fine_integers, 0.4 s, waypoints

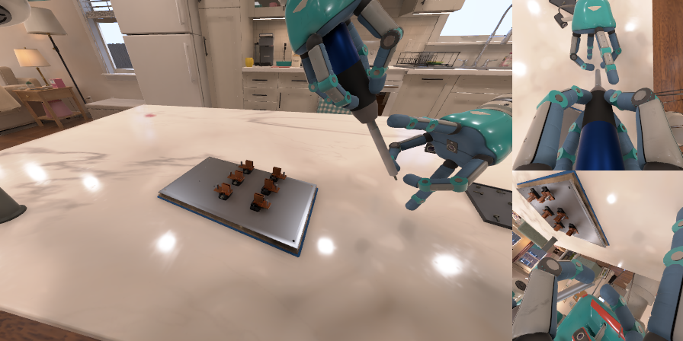R 390 -187 112, -17 80 -58, -98 -21 0, 14, tips 0 -14 111, 95 0 109, 0 13 111, -96 0 109. L 409 -100 224, -13 -60 -79, -64 -56 52, 24, tips 0 19 122, 18 0 122, 0 -18 122, -19 0 122. Base. Camera 166 7 262, 83 7 -56, 8 -100 0
39037,-18664,11173,-18409,14900,9498,1355,0,-1359,11137,9542,0,10918,0,1336,11068,-9613,0,10860,40859,-9961,22364,23207,-9061,1355,2354,0,1921,12177,1763,0,12193,0,-1772,12165,-1924,0,12189,0,0,0

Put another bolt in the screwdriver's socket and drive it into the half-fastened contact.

39622,-23661,12707,-18597,15515,9207,0,0,-809,10791,9056,0,11299,0,531,10626,-9106,0,11269,42641,-7484,24287,23379,-9343,1376,869,0,-788,10461,-2137,-200,8692,0,2120,8668,2081,-200,8690,0,0,1
